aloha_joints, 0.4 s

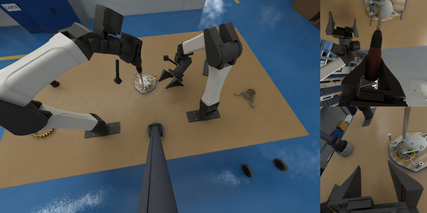R joints 14 21 115 71 39 73, 261 -85 91, -47 69 -56, 88 41 -23, 75. L joints 46 -12 102 41 90 0, 316 40 229, 53 -53 -66, 71 71 0, 34. Camera -103 -9 621, 38 -6 -92, -15 -99 0
[0.797, -0.209, 1.780, 0.721, 1.578, 0.006, 0.46, 0.248, 0.363, 2.014, 1.237, 0.676, 1.274, 1.00]

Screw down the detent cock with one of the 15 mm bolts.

[0.798, -0.207, 1.767, 0.734, 1.579, 0.007, 0.33, 0.248, 0.363, 2.014, 1.237, 0.676, 1.274, 1.00]
